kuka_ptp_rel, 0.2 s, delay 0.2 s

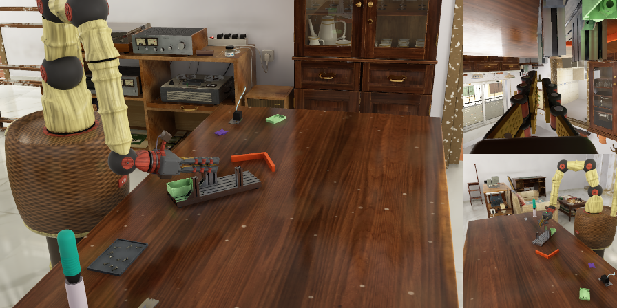R joints 39 17 61 92 95 74 10, 544 -69 127, 70 66 -27, -69 73 0, 6. Torso joints 212. Base. Camera 1052 -1520 809, -27 88 -39, 96 27 -4

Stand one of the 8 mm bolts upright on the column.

PTP_REL {A1 -0.04, A2 0.04, A3 0.02, A4 -0.01, A5 0.05, A6 -0.01, A7 -0.05}
GRIP(3.6)
